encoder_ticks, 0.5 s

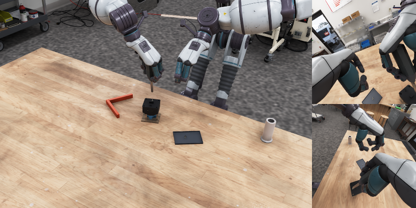R joints 103 31 -83 89 102 -71 -13, 695 12 995, -31 -12 -94, 27 94 -21, 24, tips 14 34 152, 34 77 154, 9 81 155. L joints 123 52 -113 123 38 -66 102, 714 154 1012, 19 -12 -98, -97 -19 -16, 2, tips 24 -42 133, 27 -74 136, 9 -54 93. Torso joints 481. Base. Camera 1772 676 1699, -71 -42 -56, -52 85 3
3220,2404,1101,3061,3205,1240,1898,24,14,34,152,34,77,154,9,81,155,3448,2635,764,3447,2475,1296,3203,2,24,-42,133,27,-74,136,9,-54,93,481,0,0,2048

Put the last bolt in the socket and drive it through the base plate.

3250,2578,1118,3407,2824,1434,2250,9,20,64,142,31,62,149,8,63,148,3449,2622,758,3445,2478,1261,3245,2,24,-43,133,27,-74,136,9,-54,93,479,0,0,2048
